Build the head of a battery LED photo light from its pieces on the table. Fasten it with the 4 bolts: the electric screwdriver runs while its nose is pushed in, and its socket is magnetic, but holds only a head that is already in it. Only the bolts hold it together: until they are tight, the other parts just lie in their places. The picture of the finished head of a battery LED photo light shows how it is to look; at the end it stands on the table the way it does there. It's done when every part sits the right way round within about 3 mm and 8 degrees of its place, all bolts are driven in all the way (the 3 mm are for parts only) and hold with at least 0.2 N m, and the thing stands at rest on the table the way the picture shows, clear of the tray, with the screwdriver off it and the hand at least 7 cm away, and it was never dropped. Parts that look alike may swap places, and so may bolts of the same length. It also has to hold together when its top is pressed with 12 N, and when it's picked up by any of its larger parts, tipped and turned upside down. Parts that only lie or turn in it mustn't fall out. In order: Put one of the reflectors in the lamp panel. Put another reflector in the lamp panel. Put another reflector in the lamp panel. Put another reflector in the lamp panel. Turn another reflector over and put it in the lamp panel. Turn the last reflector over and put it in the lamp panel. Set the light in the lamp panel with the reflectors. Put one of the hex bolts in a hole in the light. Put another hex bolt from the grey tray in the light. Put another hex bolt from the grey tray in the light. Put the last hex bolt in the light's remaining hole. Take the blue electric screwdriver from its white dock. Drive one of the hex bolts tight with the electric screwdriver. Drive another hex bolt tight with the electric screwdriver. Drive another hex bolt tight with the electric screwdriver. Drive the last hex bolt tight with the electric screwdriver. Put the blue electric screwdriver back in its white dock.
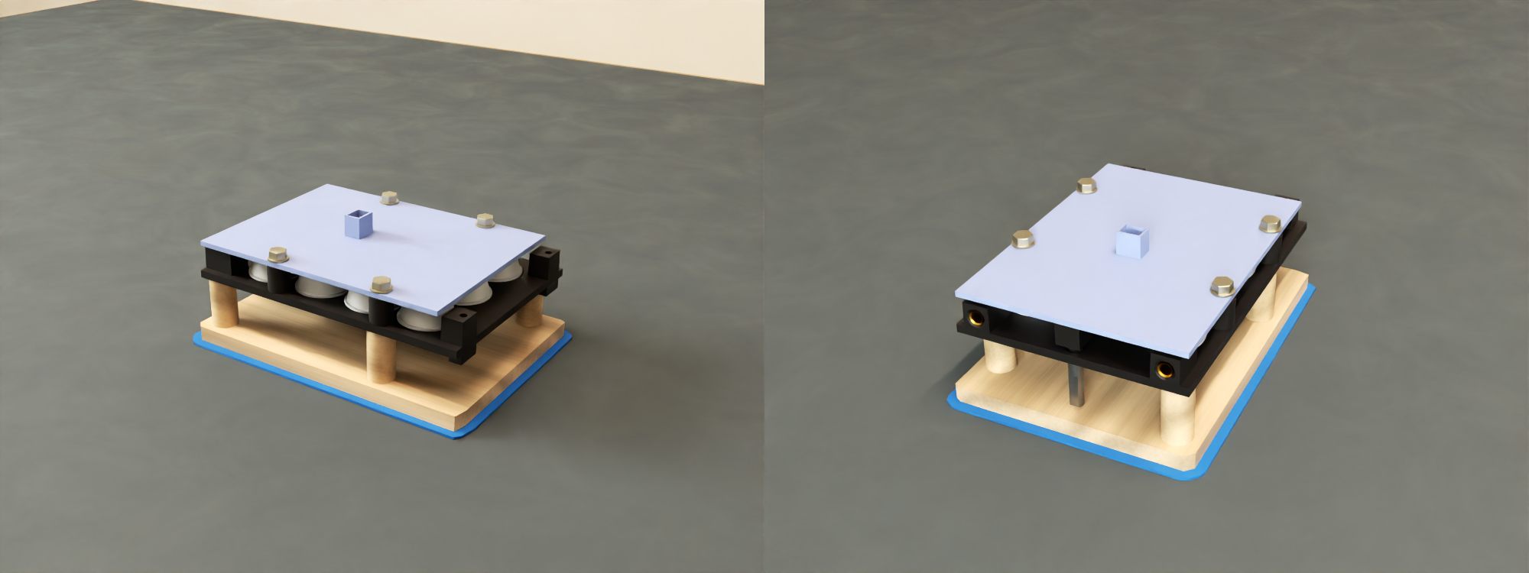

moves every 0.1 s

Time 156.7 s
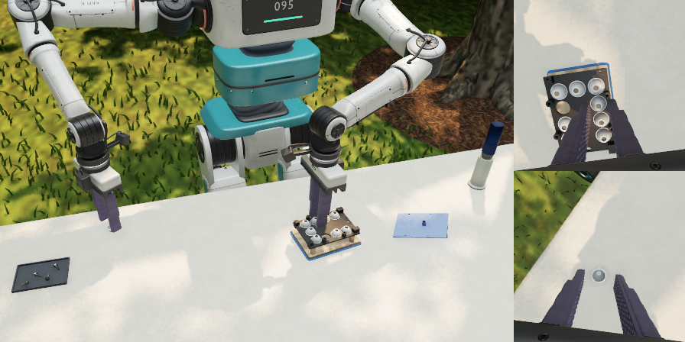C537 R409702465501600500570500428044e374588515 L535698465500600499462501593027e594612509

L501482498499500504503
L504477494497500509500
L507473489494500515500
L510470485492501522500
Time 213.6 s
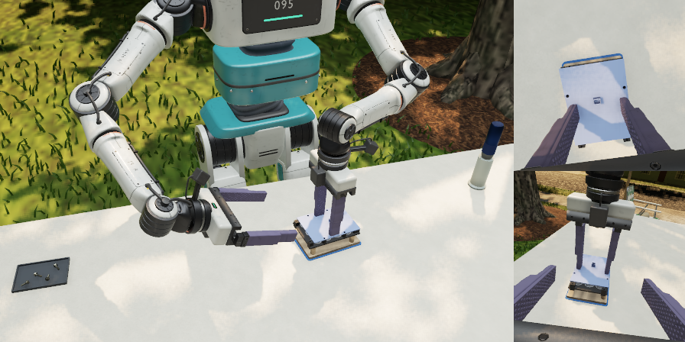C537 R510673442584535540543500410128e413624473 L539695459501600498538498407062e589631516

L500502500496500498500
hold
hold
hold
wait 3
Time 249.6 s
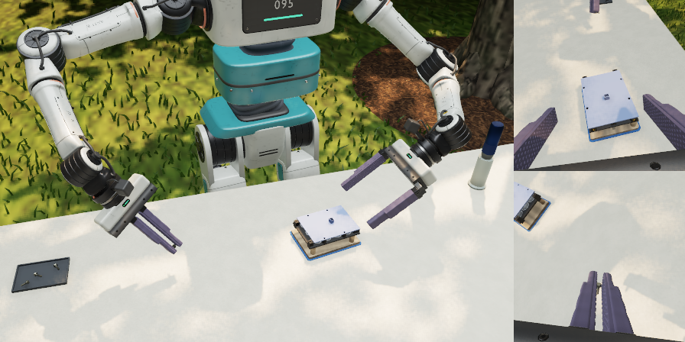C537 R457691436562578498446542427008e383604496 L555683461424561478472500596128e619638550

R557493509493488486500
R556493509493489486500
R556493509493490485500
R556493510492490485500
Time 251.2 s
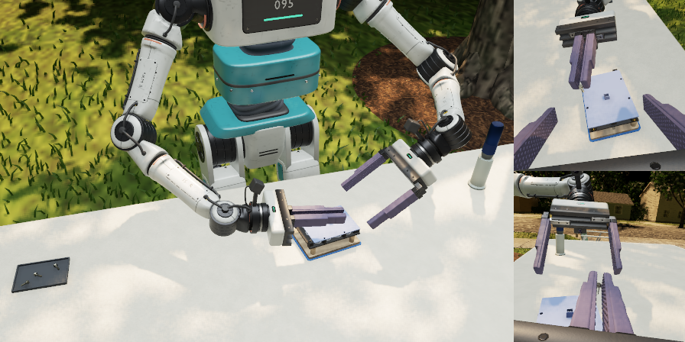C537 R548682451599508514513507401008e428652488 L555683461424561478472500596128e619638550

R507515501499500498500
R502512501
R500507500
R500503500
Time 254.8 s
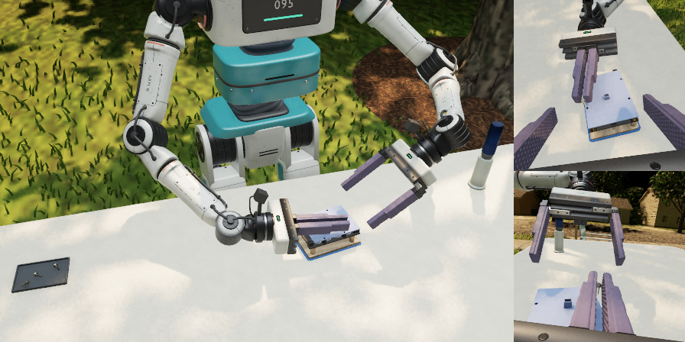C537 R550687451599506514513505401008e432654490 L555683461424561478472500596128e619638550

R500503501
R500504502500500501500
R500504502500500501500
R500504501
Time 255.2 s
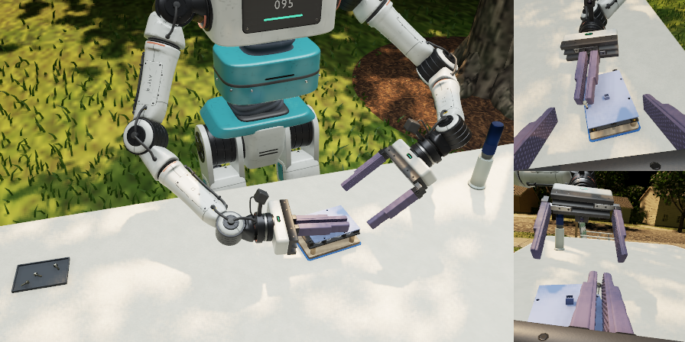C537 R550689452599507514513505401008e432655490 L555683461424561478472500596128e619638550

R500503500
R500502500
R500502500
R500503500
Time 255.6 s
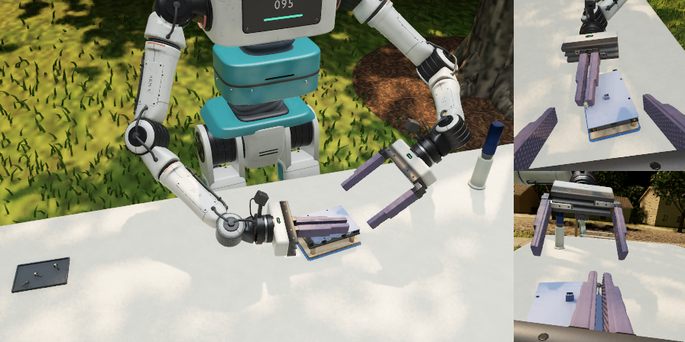C537 R550690452599507514513505401008e433655490 L555683461424561478472500596128e619638550

R500503500
R500503500
R500502500
R500502500
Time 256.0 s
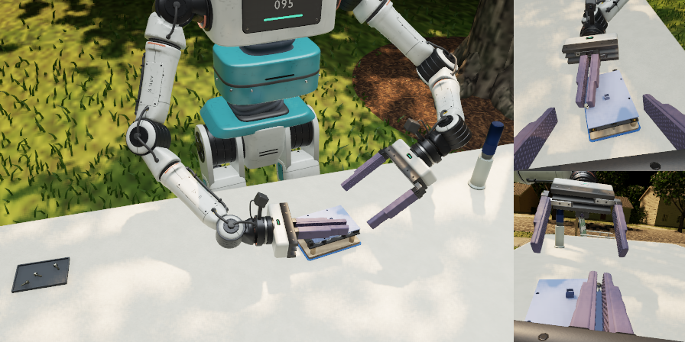C537 R550691452599507514513505401008e434655491 L555683461424561478472500596128e619638550

hold
hold
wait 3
Re503505507
hold
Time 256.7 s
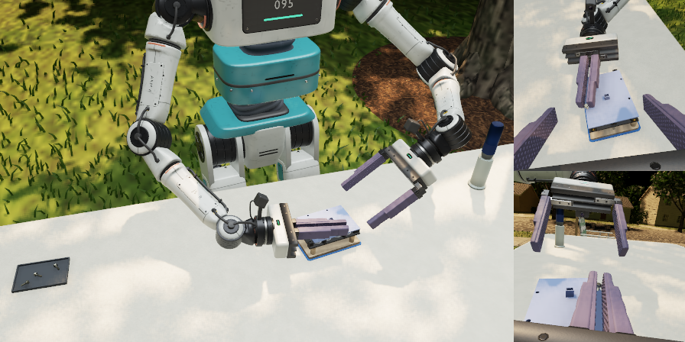C537 R550691452599507514513505401008e435656492 L555683461424561478472500596128e619638550

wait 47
R500500500500500500515
R500500500500500500506
hold
hold
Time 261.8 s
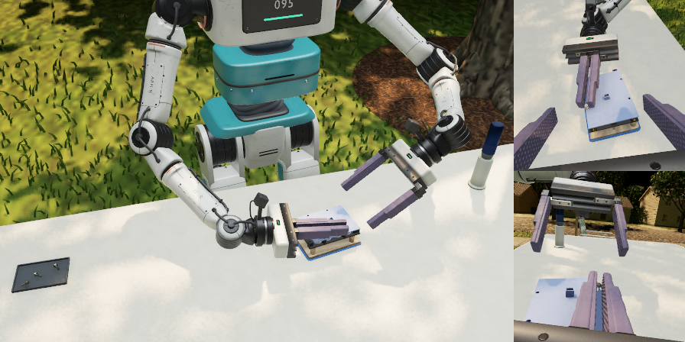C537 R550692452599507514513505401011e435657492 L555683461424561478472500596128e619638550

hold
hold
R500499500
R499496500
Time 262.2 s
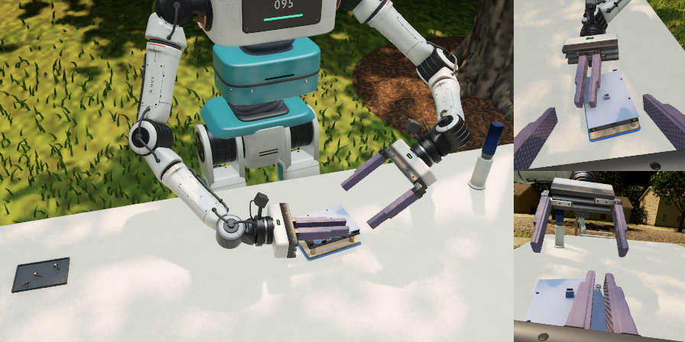C537 R550691452599507514513505401014e435657492 L555683461424561478472500596128e619638550

R497492499501500501500
R494488499503500502500
R487487498508501505516
R475491497514502509500
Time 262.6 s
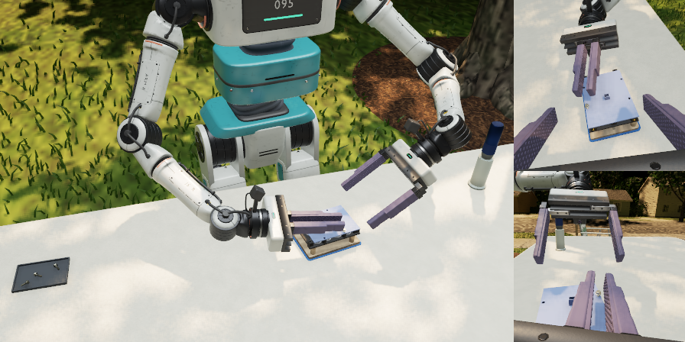C537 R545686451598512514512514402014e429654491 L555683461424561478472500596128e619638550

R462495496520503512500
R452500495525505515500
R447503493528507516500
R446504493529509517500
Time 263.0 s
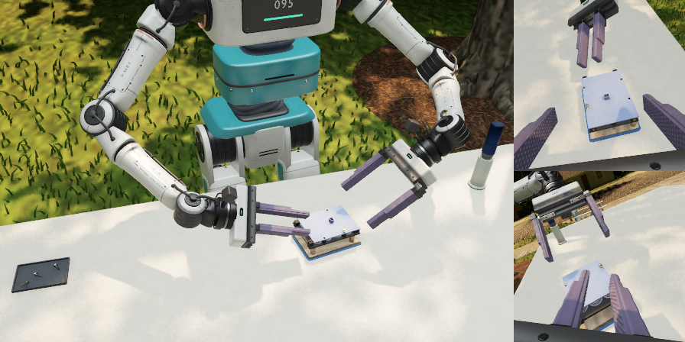C537 R524687449595530513495551414030e410642488 L555683461424561478472500596128e619638550

R446504493528510517500
R446503493528512517500
R445503493527513517500
R445503493526514517500
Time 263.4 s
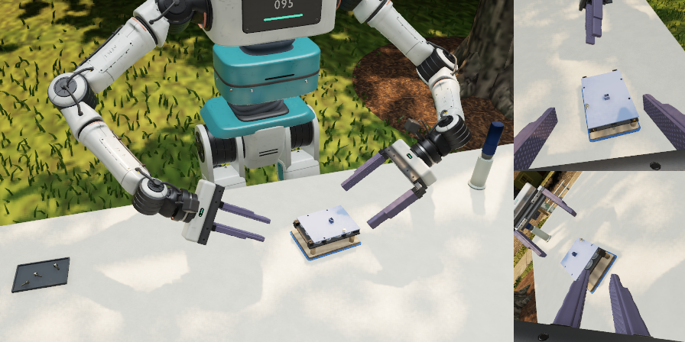C537 R503688446588546512469574441030e396626488 L555683461424561478472500596128e619638550

R445503493526516517500
R445503493525518517500
R445503493523519517500
R444503494522520516500
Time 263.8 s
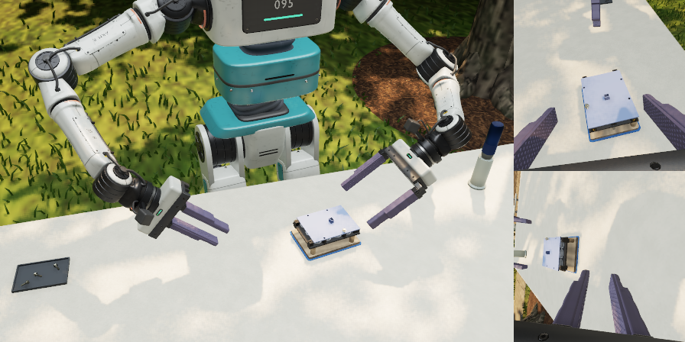C537 R476689442575565510436576488030e388613491 L555683461424561478472500596128e619638550

R443503493521521516500
R444503493521523517500
R445503493519524516500
R444503494518525516500
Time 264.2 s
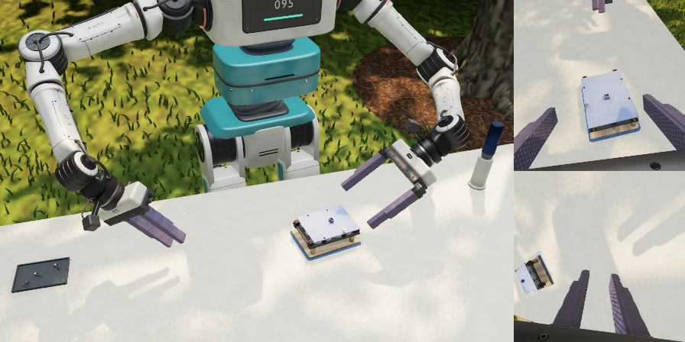C537 R454691440562578508424558528030e383605496 L555683461424561478472500596128e619638550

R443502494517526516500
R443502493515527516500
R443502493513527516500
R443503492512528516500
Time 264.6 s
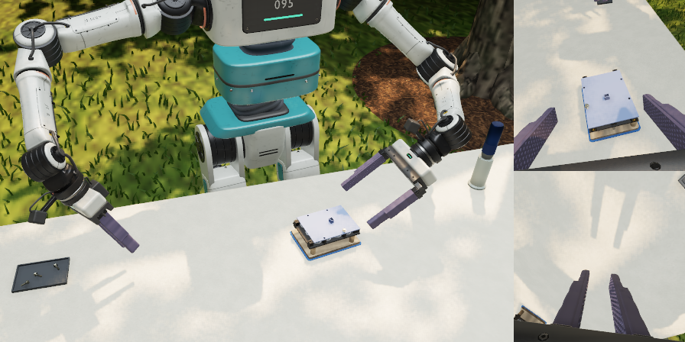C537 R426692437543590506436526573030e380600499 L555683461424561478472500596128e619638550

R444502492511529515500
R444502492509530515500
R444501492507530515500
R443501492506531515500
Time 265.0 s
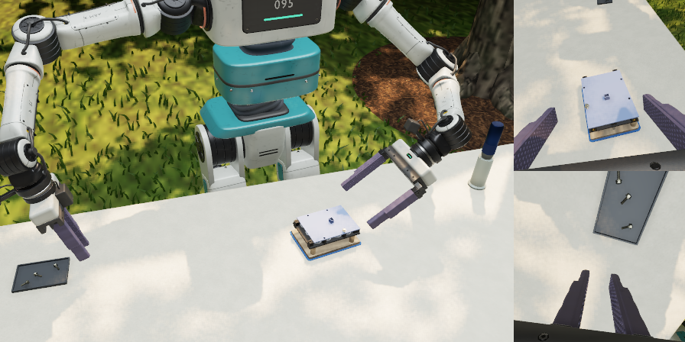C537 R401692433524597503473504596030e379598501 L555683461424561478472500596128e619638550

R443502492505531514500
R445502494503530514500
R452505495501527513500
R461511496500522510500
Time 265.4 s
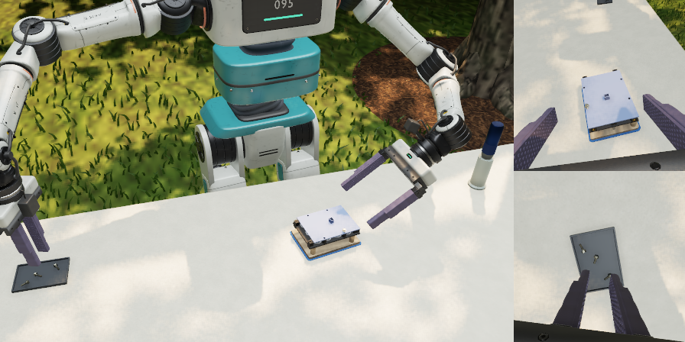C537 R378694430506600501516499599030e380599500 L555683461424561477472500596128e619638550

R474516497500514506500
R486519499500507504500
R495518500499503502500
R499512500
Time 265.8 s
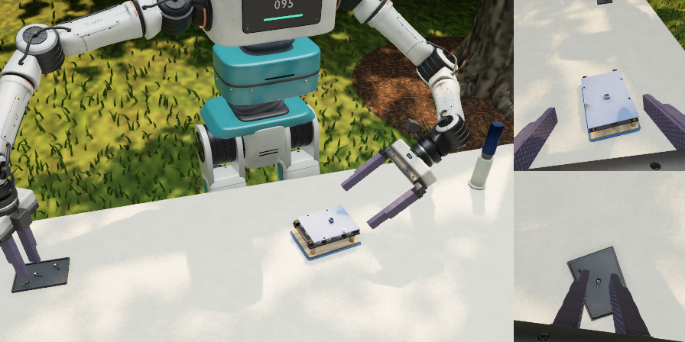C537 R373701430501600500526500596030e381602498 L555683461424561478472500596128e619638550

R500507499
hold
hold
hold
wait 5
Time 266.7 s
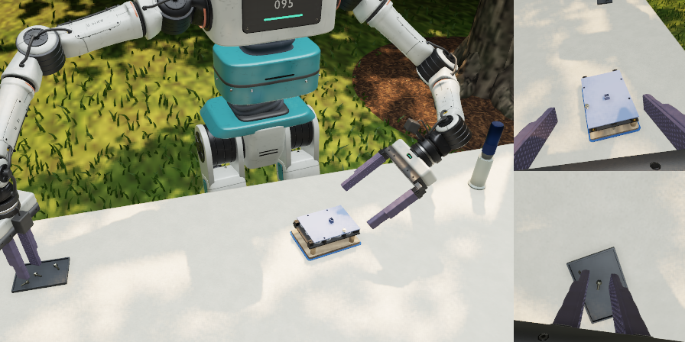C537 R373703430501600500526500596030e382603498 L555683461424561478472500596128e619638550

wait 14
R500500500500500500482
R500501501
R501503501
R501504500501500501500
R501506500
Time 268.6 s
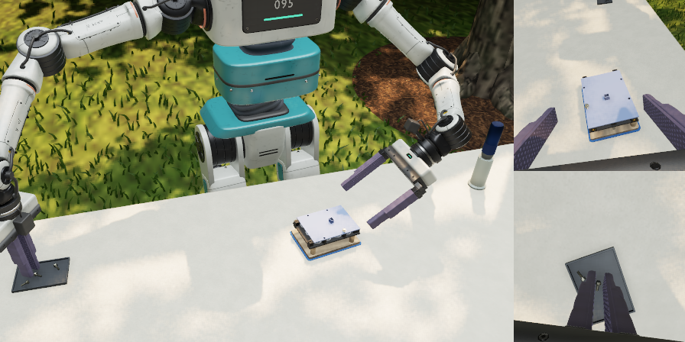C537 R373704430500600500526499597012e382603497 L555683461424561478472500596128e619638550

R500506500
R500506501
R500504500
R500503500
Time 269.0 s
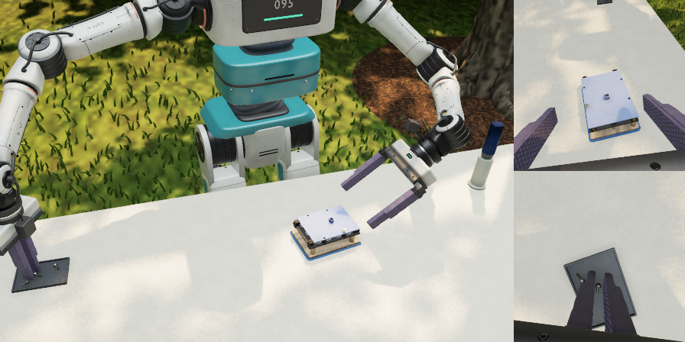C537 R373706430500600500526499596012e383605496 L555683461424561478472500596128e619638550

hold
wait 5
R500500500500500500488
hold
hold
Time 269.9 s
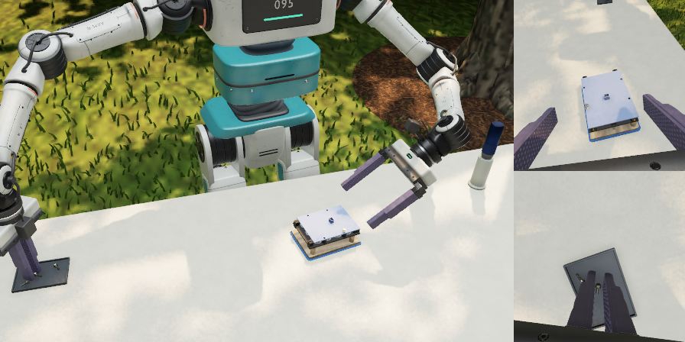C537 R373707430500600500526499596012e383605496 L555683461424561478472500596128e619638550

hold
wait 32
R500497500
R501492501
R504486501500498499500
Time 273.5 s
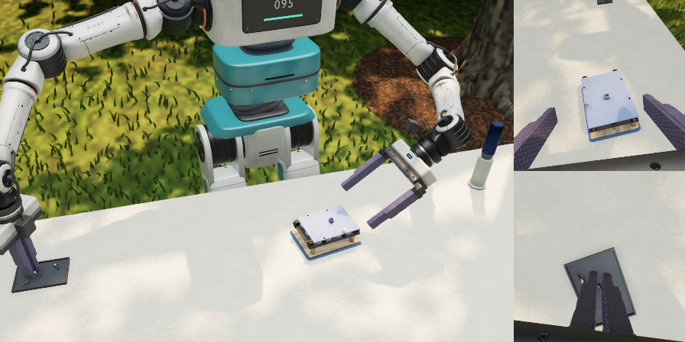C537 R373705430500600500526499597008e382604497 L555683461424561478472500596128e619638550

R510482502500494497500
R520482505501487495500
R532485508501480492500
R543490510501473490500
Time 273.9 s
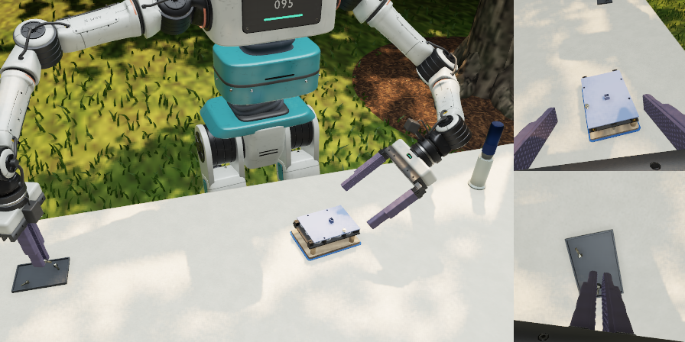C537 R382698432507600502507498600008e380600500 L555683461424561478472500596128e619638550

R550495512500469488500
R555496512498467486500
R556496513497467485500
R555496513495468485500
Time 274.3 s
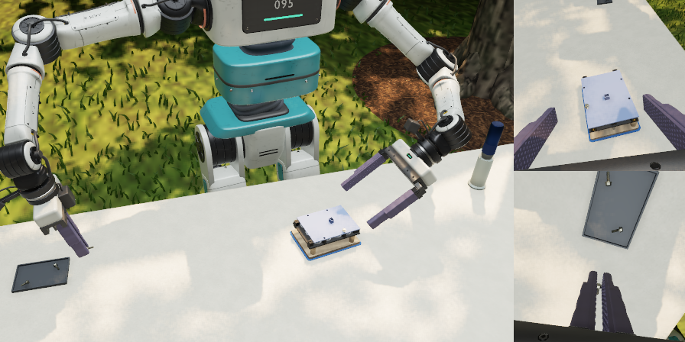C537 R405695438524597507459504591008e379599501 L555683461424561478472500596128e619638550

R554496513494469485500
R554495514493469485500
R555495514491469484500
R555495514489470483500
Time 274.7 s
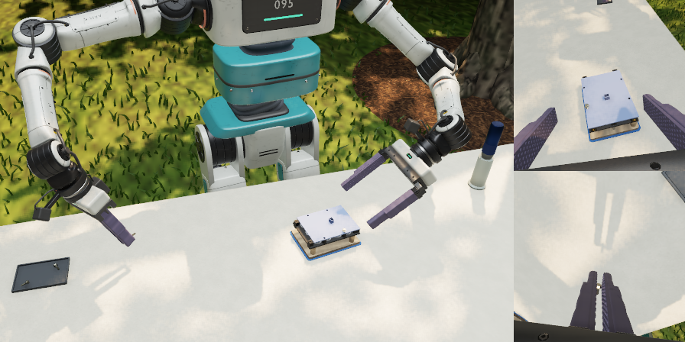C537 R429693444541590511425526561008e380600501 L555683461424561478472500596128e619638550

R554495514488471483500
R553494513487471483500
R554494512485472483500
R554494513484473483500
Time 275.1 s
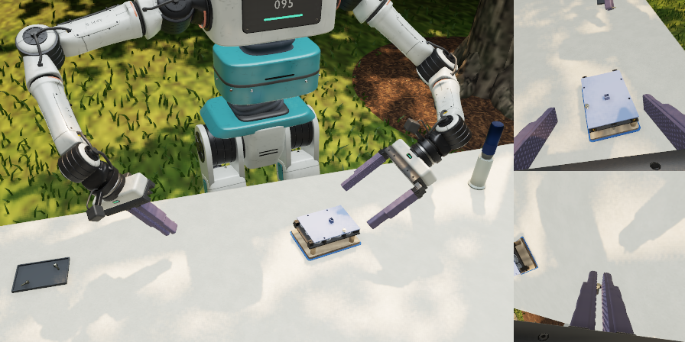C537 R452691450557581516418555517008e381603498 L555683461424561478472500596128e619638550

R554494513483474482500
R553494513481475481500e508512490
R553494513480477481500
R553493512479478482500
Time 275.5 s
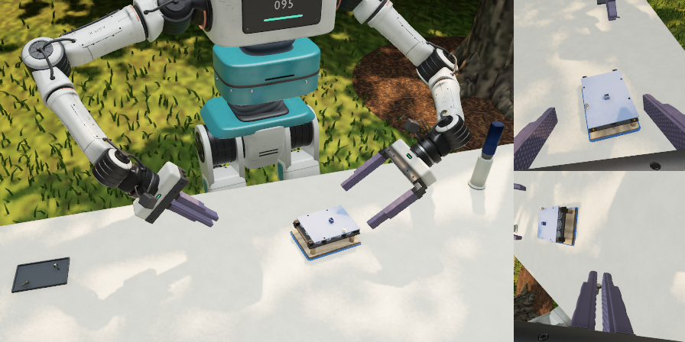C537 R476688455571568519439573470008e385609494 L555683461424561478472500596128e619638550

R552494513479478482500
R553493513477480481500
R553493513476481480500
R552493512476483480500
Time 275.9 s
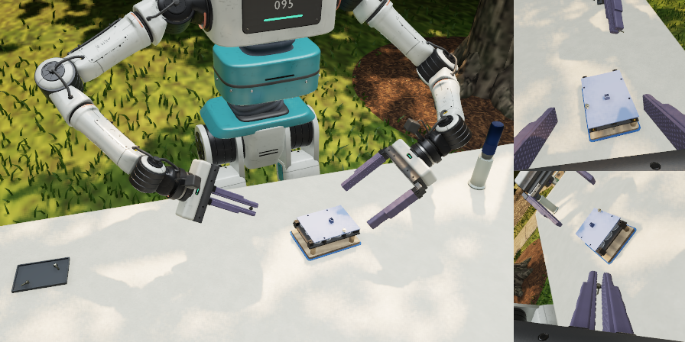C537 R500685461582553523475568431008e391620490 L555683461424561478472500596128e619638550

R552493512475484480500
R552493512474486480500
R552494513473487480500
R552494513473488481500
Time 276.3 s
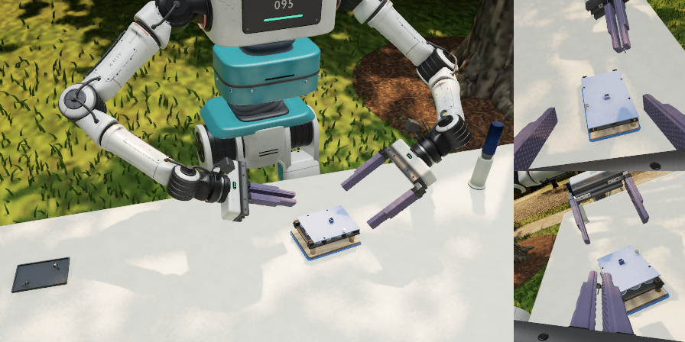C537 R523682467590535525510538408008e402635489 L555683461424561478472500596128e619638550

R549495512474490482500
R540500510478493484500
R529507507484496488500
R516513504490498493500
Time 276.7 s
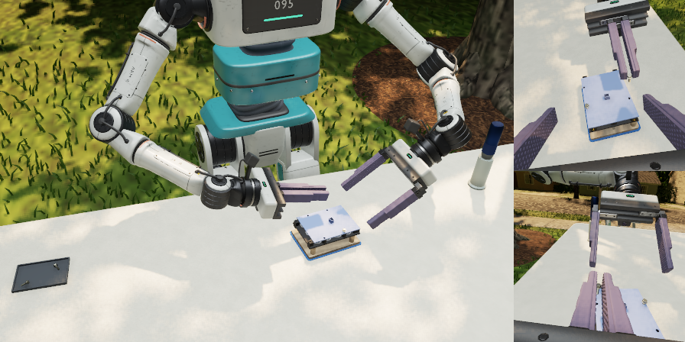C537 R541682471594521526526503404008e415648492 L555683461424561478472500596128e619638550

R507516502495499497500
R502513501
R500508500
R500504499
